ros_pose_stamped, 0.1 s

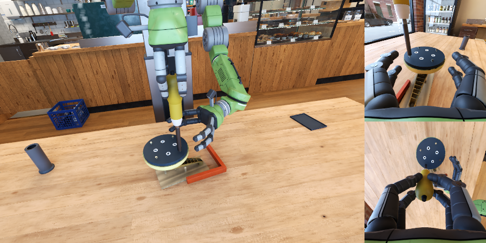R 621 -30 299, 0 0 -100, -99 12 0, 8, tips 19 -12 145, 18 12 144, -18 11 144, -18 -12 144. L 555 -9 134, 49 -86 -11, -87 -50 0, 110, tips 19 63 147, 18 -63 147, -18 -62 147, -18 62 147. Base. Camera 971 -53 437, -84 8 -53, 14 99 -7
right_pose: {position: {x: 0.6212, y: -0.0300, z: 0.2991}, orientation: {x: -0.662, y: 0.749, z: -0.002, w: 0.000}}
right_gripper: {position: 0.0083}
right_thumb: {thumb_x: 0.0189, thumb_y: -0.0122, thumb_z: 0.1447}
right_index: {index_x: 0.0184, index_y: 0.0121, index_z: 0.1436}
right_middle: {middle_x: -0.0184, middle_y: 0.0111, middle_z: 0.1441}
right_ring: {ring_x: -0.0184, ring_y: -0.0124, ring_z: 0.1443}
left_pose: {position: {x: 0.5551, y: -0.0095, z: 0.1341}, orientation: {x: 0.643, y: -0.374, z: 0.579, w: 0.334}}
left_gripper: {position: 0.1096}
left_thumb: {thumb_x: 0.0185, thumb_y: 0.0628, thumb_z: 0.1467}
left_index: {index_x: 0.0184, index_y: -0.0627, index_z: 0.1468}
left_middle: {middle_x: -0.0184, middle_y: -0.0625, middle_z: 0.1471}
left_ring: {ring_x: -0.0184, ring_y: 0.0624, ring_z: 0.1468}
base: {forward: 0.0000, left: 0.0000, turn_left: 0.000}

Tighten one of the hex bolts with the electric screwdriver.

right_pose: {position: {x: 0.6181, y: -0.0297, z: 0.2928}, orientation: {x: -0.662, y: 0.749, z: 0.000, w: -0.001}}
right_gripper: {position: 0.0000}
right_thumb: {thumb_x: 0.0170, thumb_y: -0.0010, thumb_z: 0.1397}
right_index: {index_x: 0.0244, index_y: -0.0088, index_z: 0.1329}
right_middle: {middle_x: -0.0124, middle_y: -0.0067, middle_z: 0.1352}
right_ring: {ring_x: -0.0124, ring_y: 0.0116, ring_z: 0.1303}
left_pose: {position: {x: 0.5558, y: -0.0094, z: 0.1337}, orientation: {x: 0.644, y: -0.374, z: 0.578, w: 0.334}}
left_gripper: {position: 0.1095}
left_thumb: {thumb_x: 0.0185, thumb_y: 0.0629, thumb_z: 0.1467}
left_index: {index_x: 0.0184, index_y: -0.0633, index_z: 0.1469}
left_middle: {middle_x: -0.0184, middle_y: -0.0628, middle_z: 0.1470}
left_ring: {ring_x: -0.0184, ring_y: 0.0628, ring_z: 0.1467}
